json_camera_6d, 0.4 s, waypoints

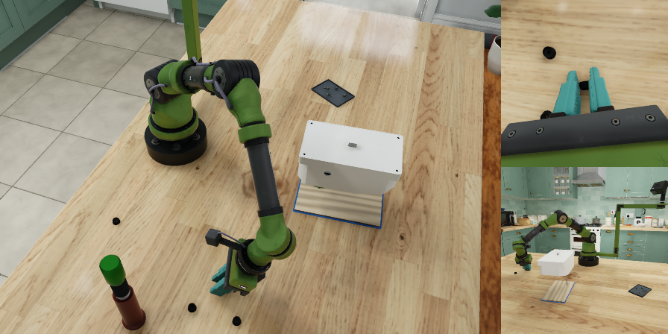R -67 250 966, -52 54 66, 8 -74 67, 17. Camera 904, 0 -67 -74
{"arm": {"position": [-0.067, 0.250, 0.966], "rotation": [-0.852, -0.400, -0.338, 0.082, -0.739, 0.669], "gripper": 0.017}}

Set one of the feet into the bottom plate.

{"arm": {"position": [-0.069, 0.251, 0.968], "rotation": [-0.969, -0.216, -0.120, 0.081, -0.735, 0.673], "gripper": 0.012}}
